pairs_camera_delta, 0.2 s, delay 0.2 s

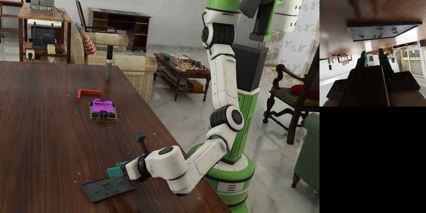R -142 205 1007, -77 23 59, -55 24 -80, 32. Base. Camera 629, 13 -92 -36

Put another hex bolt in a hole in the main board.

position x=-15 y=+21 z=-20 rotation rx=+2.9 ry=-9.0 rz=-0.4
